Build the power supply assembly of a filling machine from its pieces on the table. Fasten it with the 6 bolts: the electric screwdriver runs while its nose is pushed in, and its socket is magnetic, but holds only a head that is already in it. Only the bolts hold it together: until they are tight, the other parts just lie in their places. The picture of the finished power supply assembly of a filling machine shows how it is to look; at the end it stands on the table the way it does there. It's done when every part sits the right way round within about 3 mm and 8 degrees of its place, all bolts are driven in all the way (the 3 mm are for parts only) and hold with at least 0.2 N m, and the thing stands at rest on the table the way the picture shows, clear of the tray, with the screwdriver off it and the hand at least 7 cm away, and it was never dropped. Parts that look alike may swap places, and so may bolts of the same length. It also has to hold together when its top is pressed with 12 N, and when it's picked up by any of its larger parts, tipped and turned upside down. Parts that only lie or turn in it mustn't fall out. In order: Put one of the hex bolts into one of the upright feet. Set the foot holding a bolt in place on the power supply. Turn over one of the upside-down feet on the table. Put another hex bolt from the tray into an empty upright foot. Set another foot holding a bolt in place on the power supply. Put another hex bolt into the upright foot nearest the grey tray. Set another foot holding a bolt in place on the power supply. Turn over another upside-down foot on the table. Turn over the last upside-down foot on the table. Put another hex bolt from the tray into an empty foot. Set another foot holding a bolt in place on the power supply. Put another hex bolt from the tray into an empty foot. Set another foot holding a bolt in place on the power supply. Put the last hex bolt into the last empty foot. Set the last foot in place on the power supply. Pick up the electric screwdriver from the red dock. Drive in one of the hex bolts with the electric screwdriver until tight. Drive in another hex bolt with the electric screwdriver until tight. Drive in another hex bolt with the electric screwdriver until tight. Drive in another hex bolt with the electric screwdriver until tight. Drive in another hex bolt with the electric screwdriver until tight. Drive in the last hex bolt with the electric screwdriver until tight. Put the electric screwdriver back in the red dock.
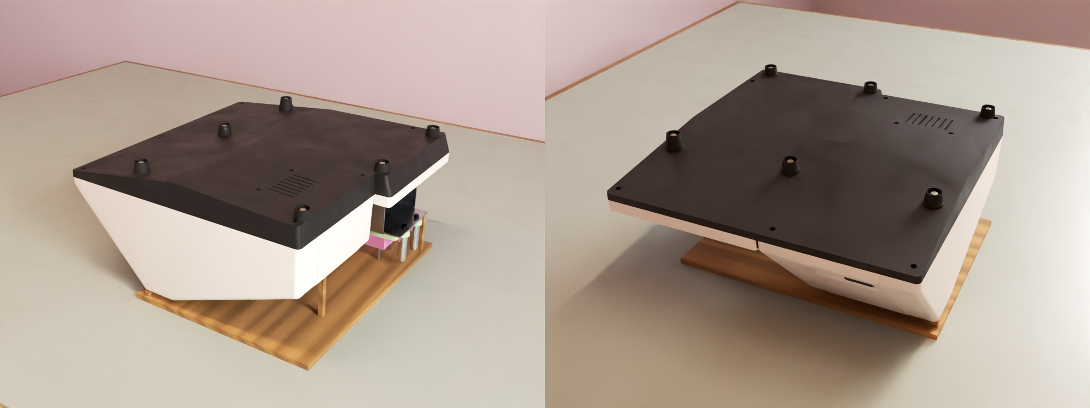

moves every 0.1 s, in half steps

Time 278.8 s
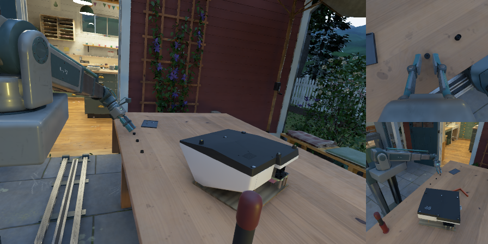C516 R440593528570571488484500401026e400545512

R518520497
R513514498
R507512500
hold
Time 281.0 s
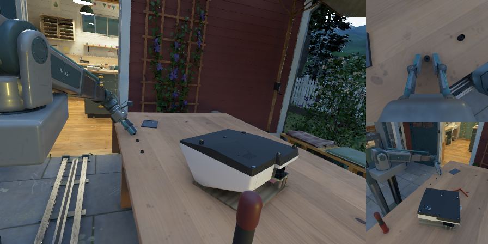C516 R442596528570571489484500401026e402548511

hold
R500504500500500500490
R500504500500500500490
R500504500500500500490
hold
R503502499500500500493
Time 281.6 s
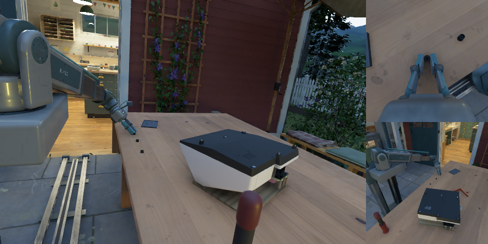C516 R442596528570570488484500401016e402548511

hold
R502504501
R502504501502500501494
hold
hold
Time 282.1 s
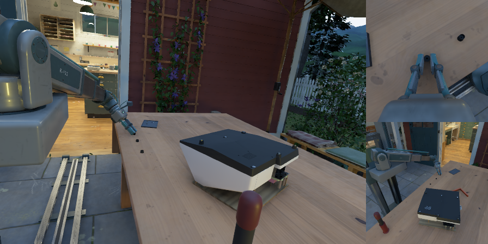C516 R442596528570570489484500401015e402548511

hold
R502504501500500500500
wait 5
R502502501501500503500
R502498501502500508500
R502496501504500514500
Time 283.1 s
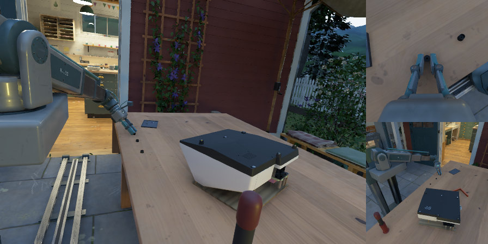C516 R442596528569571488483500401015e402548511

R502494501504500521500
R503494499504500528500
R503492499505500535500
R504494498506500541500
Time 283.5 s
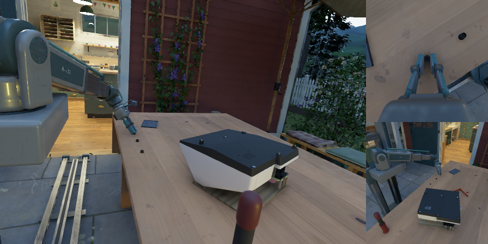C516 R442595528557582490483500401015e408543510

R504494498508500546500
R505494499509500547500
R504494500508500549500
R504496500508500549500
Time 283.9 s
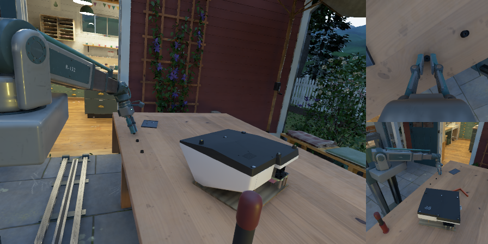C516 R443595527534594494483500401015e419536507

R504496500508500549500
R504498500508500549500
R505500499508500549500
R505500499508500549500
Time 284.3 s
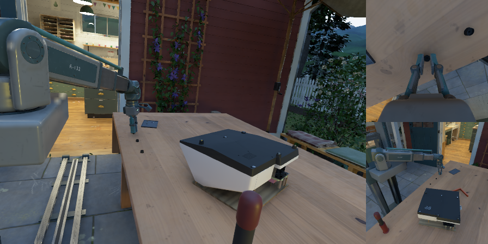C516 R444594527511599498483500401015e432532505

R505500499508500549500
R506500501508500549500
R506502501508500549500
R506504501508500546500
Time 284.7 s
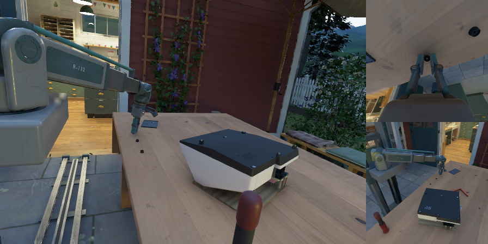C516 R444595527481598503483500401015e446533503

R505504499508500542500
R505504499507500536500
R504504498505500531500
R503504499503500527500
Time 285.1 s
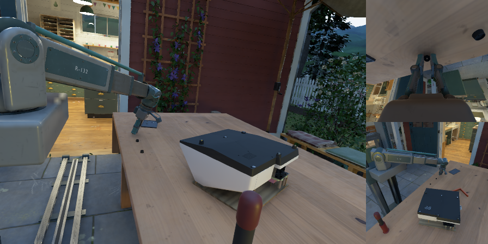C516 R445595527464593506483500401015e456536502

R502504501503500523500
R502504501503500515500
R502504501503500511514
R500502500501500505508
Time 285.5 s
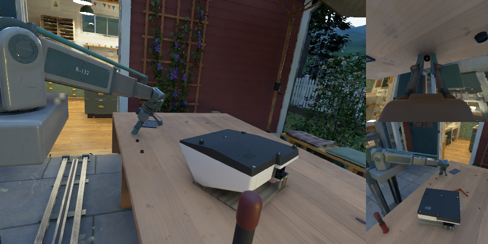C516 R445596527454589508483500401016e461539501

hold
hold
hold
hold
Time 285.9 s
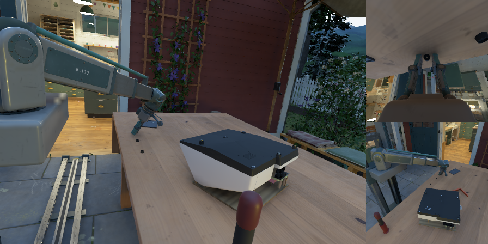C516 R445596527454588508483500401023e462539501

hold
R500500500499500497500
R498498499499500495500
R498498499498500487500
R498498499497500482500
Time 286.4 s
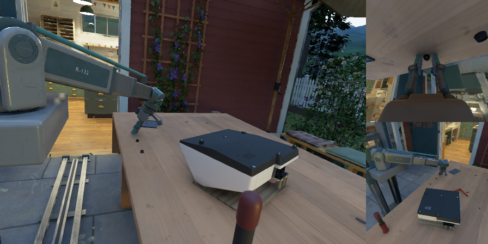C516 R445596527457590507483500401023e461539501

R498498499495500474500
R497496501494500466500
R497496501494500459500
R496496502493500457500
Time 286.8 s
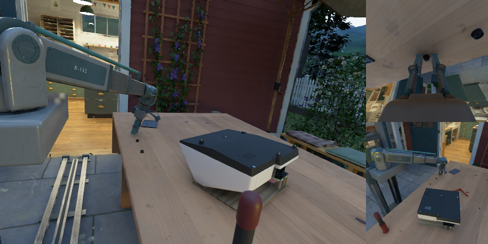C516 R445595527474597504483500401023e453535502

R497498501494500455500
R496498500492500454500
R496498500493500452500
R496496500493500452500
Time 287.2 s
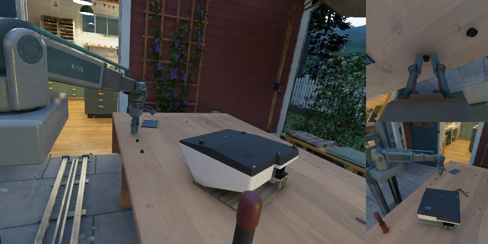C516 R444595527499600500483500401023e440533504

R495498501493500452500
R494498503492500454500
R494500503492500454500
R496500502492500454500
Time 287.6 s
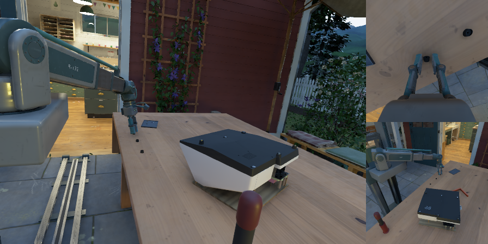C516 R443595527524597496483500401023e427534506

R495500501493500452500
R495500501493500452500
R495500501493500452500
R495500501492500454500
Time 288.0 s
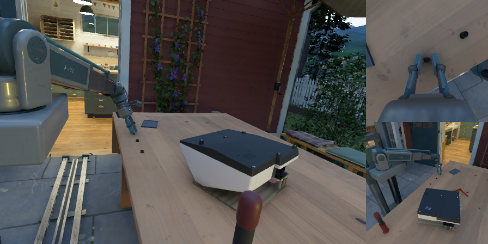C516 R443595528548587492483500401023e415538508

R495500501492500454500
R494500503492500454500
R495500501493500457500
R495502501494500459500
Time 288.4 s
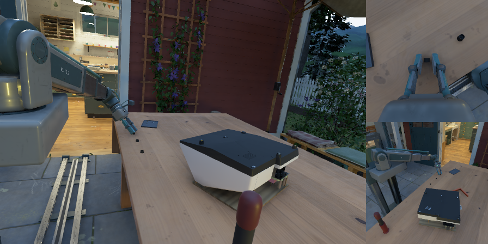C516 R442595528566574489483500401023e404545511

R497500501493500464500
R497502501495500469500
R497502501496500475500
R497500501496500479500
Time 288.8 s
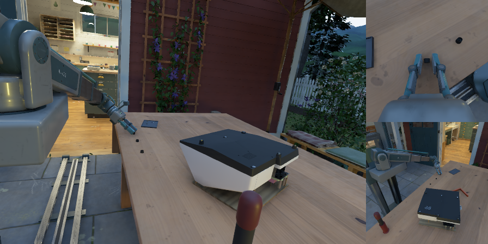C516 R441595528579560487483501401023e398552512

R498500499497500485500
R498502499497500489500
hold
hold
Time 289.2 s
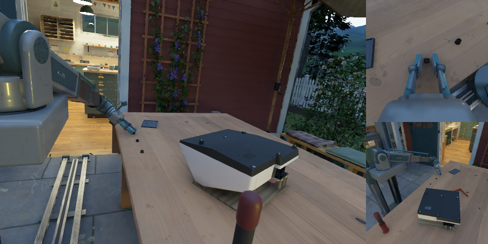C516 R441595528583555486483500401023e395555513

R500500500
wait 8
R500502500
R499504502
R498506503
R498504503500500500488
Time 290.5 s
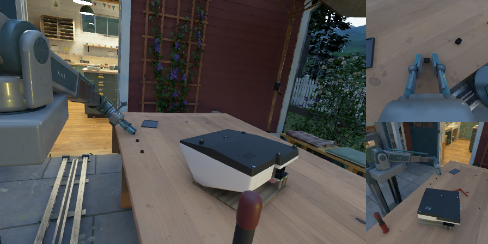C516 R441596528583555486484500401023e395556513

hold
hold
hold
hold
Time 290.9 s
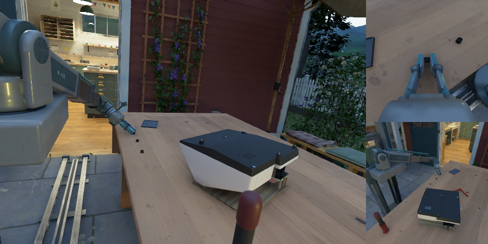C516 R441596528583555486484500401015e395556513

R500500500501500503500
R500500500501500505495
R502498501502500513500
R503496499503500518500
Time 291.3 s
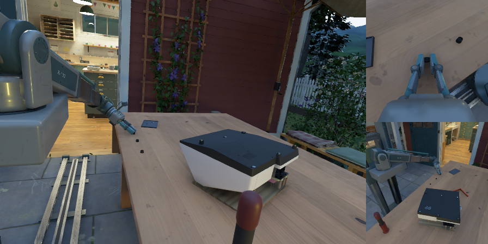C516 R441596528580558487484500401014e396555513

R504494498505500526500
R504494498506500534500
R504494498506500541500
R505494499508500546500
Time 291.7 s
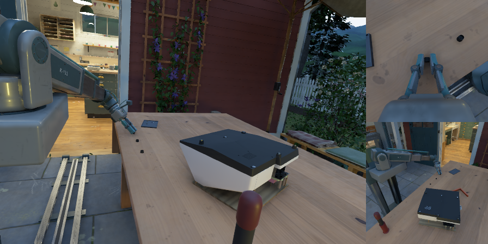C516 R442595528569572489483500401014e401548512

R505496499508500546500
R505496499509500547500
R505496499508500546500
R505496499508500549500
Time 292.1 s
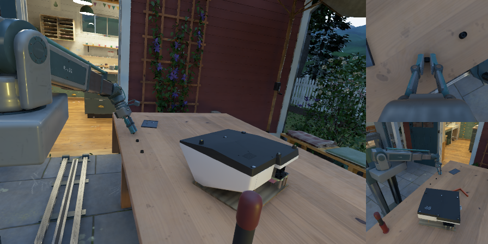C516 R443595528548587492483500401014e412539509

R505498499508500549500
R505500499508500549500
R505500499508500546500
R507500500508500546500
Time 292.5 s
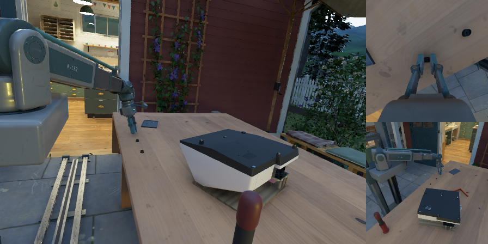C516 R443595527527596495483500401014e424534507

R507500500508500546500
R507502500508500549500
R506502501508500549500
R506504501508500549500
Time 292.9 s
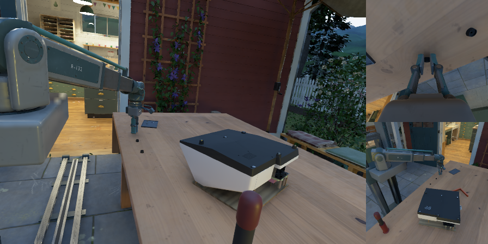C516 R444595527498600500483500401014e438532504

R506504501509500544500
R504504500506500541500
R504504500507500536500
R503504499505500531500
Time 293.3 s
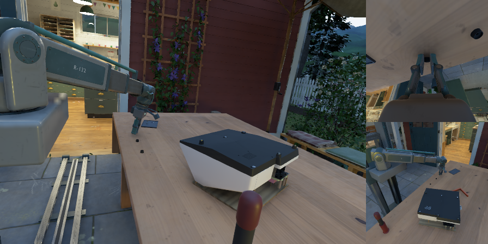C516 R445596528476597504483500401014e449534503

R503504499505500526500
R503504499504500521500
R503504499503500515500
R503502499501500510514
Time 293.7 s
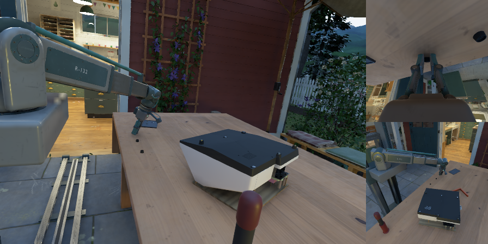C516 R445596528465593506483500401014e456537502

R502502501500500507510
hold
hold
R500500500
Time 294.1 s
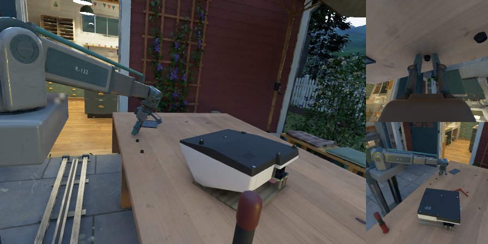C516 R446596528463593506483500401024e458538502

R500492500
R500482500
R500472500
R500466500
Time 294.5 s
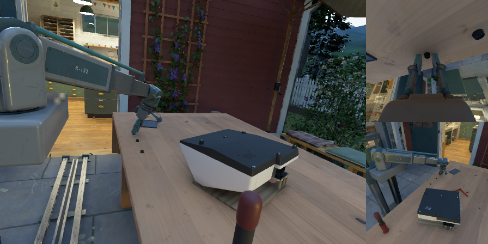C516 R446594528463593506483500401025e458536502

R500468500
R500476500
R500486500
R500492500
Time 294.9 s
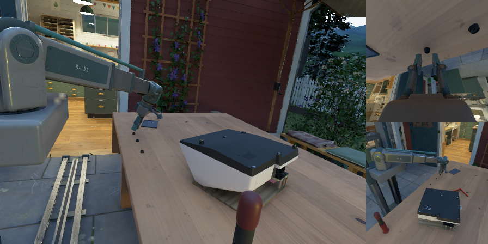C516 R446590528463593506483500401025e457532502

hold
hold
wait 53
R500500500500500500487
R499498502499498497500
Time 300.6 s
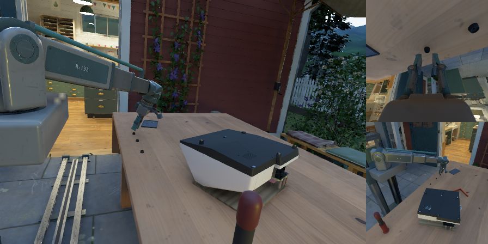C516 R446590528463593506483500401025e458532502

R499494502500498493500
R500488507498494487500
R500482512498492483500
R499480522498490476500
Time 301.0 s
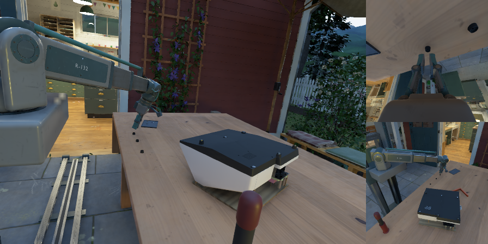C516 R446588528468595505486500401011e455529503

R498480531497486470500
R496482542496484463500
R497482549495482460500
R496486551497482457500
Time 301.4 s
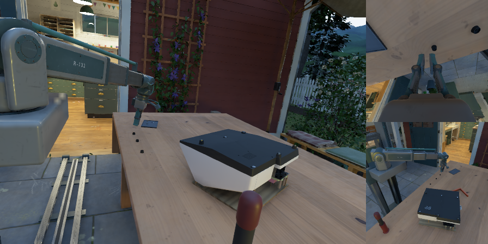C516 R445585533482598502492500400012e447525510

R495490553499482458500
R492492553502482457500
R492492553502482457500
R494494554503482455500
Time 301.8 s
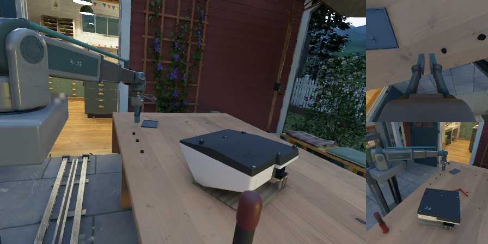C516 R444584542508600500504500400012e435523518

R493496556505480456500
R493498556505480456500
R493498556506480457500
R493500556506482457500
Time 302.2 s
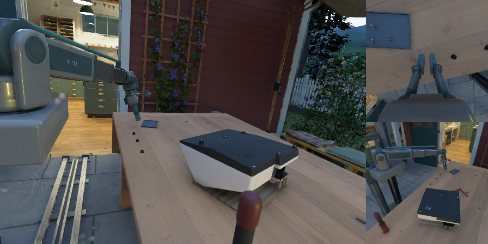C516 R444583550528596504513500401012e423525524

R493502556508482458500
R495504557510482459500
R493504556511480458500
R493506556513480459500
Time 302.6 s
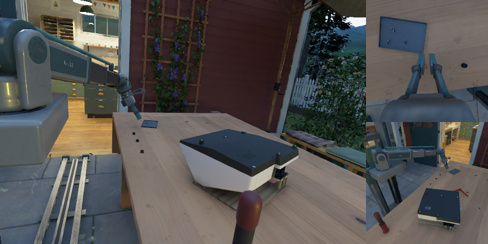C516 R443584559548587512523500403012e412531529

R493508556513480459500
R495510553513482461500
R495512548513484466500
R497512540511486469500
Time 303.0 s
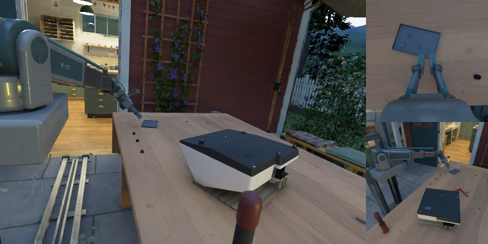C516 R442585568566571524534501406012e404539531

R498516531511486474500
R499516522509488477500
R500516516508490482500
R501514510505494487500
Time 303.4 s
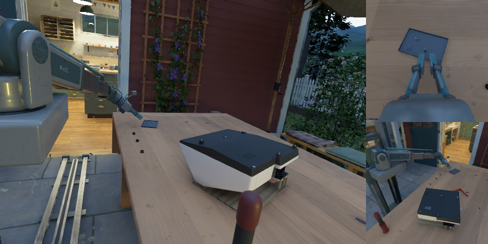C516 R442587573573561532540500408012e400546531

R500508507505496491500
hold
hold
R500502500
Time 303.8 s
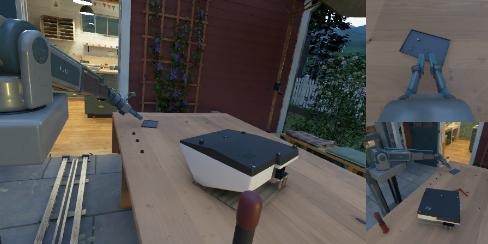C516 R442588574574557534541501409012e400549531

hold
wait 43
R502502501
R507504504
R515508506
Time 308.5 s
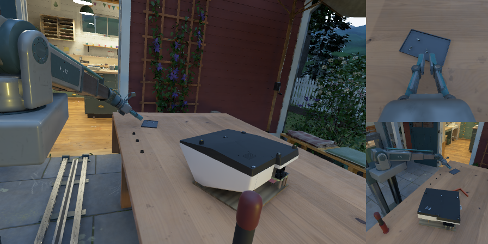C516 R442589574574557534541501409012e400549531

R523514511
R530516515
R532518516
R530518515
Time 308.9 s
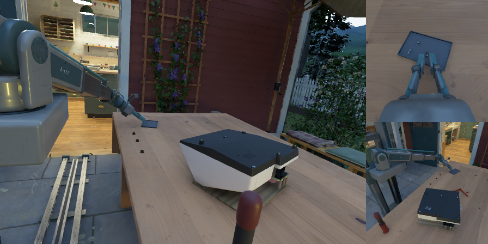C516 R446591576574557534541501409012e404551533

R527516513
R523516511
R518514508
R513512505
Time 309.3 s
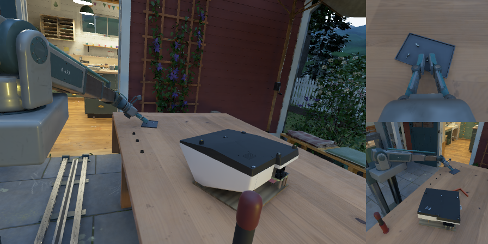C516 R450593578574557534542501409012e407554535

R507508504
R503506502
hold
hold
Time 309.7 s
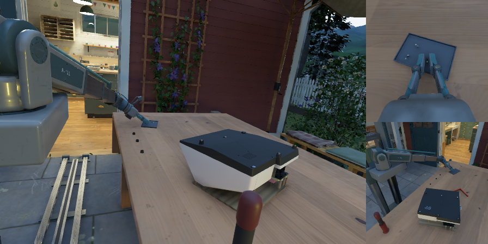C516 R451595578574557534541501409012e408555535

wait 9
R500502500
R500504500
R500506500
hold
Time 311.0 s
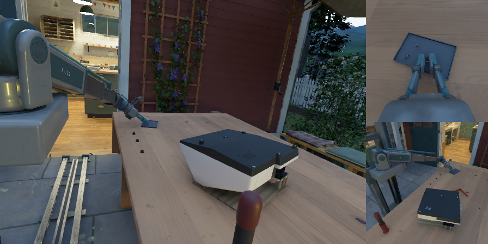C516 R451595578574557534541501409012e408555535

R500506500
hold
R500506500
hold
R500506500500500500489
